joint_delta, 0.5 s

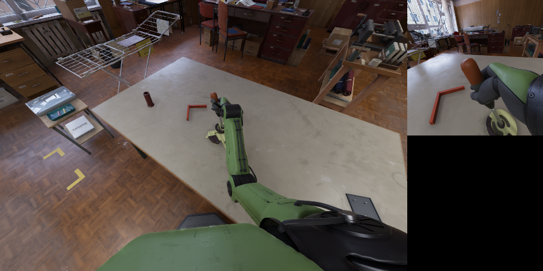R joints 26 -3 92 -62 47, 683 -108 892, 43 48 -77, 81 -58 9, 2, tips 15 44 122, 24 63 123, 6 60 122, -10 44 56. Torso joints 666. Base. Head -5 54. Camera 122 -6 1412, 59 -5 -81, -9 -100 0

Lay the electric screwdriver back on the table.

R527491490460480498t499518492i499494498m500490494r500499500 B500500500
